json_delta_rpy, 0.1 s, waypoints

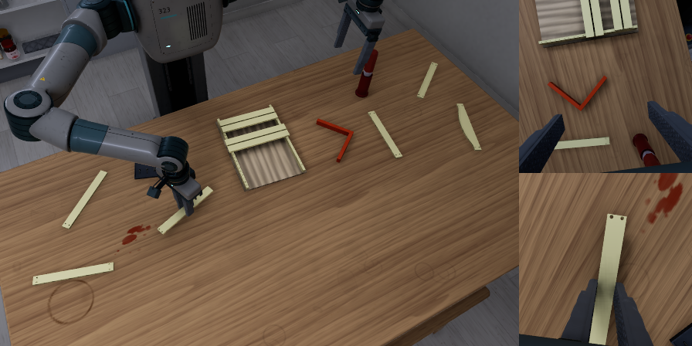R 626 -224 45, 0 0 -100, -94 -35 0, 23. L 497 378 281, -1 -14 -99, -99 12 0, 116. Base. Camera 1269 -336 1133, -50 27 -82, 46 89 2

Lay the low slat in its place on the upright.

{"right": {"position": {"x": 0.6, "y": 13.3, "z": 58.9}, "rotation": {"roll": 5.2, "pitch": -0.3, "yaw": 2.7}, "grip": 0.16}, "left": {"position": {"x": 25.9, "y": -37.0, "z": 6.6}, "rotation": {"roll": -11.8, "pitch": 6.8, "yaw": 18.8}, "grip": 0.84}, "base": {"forward": 0.0, "left": 0.3, "turn_left": 0.0}}
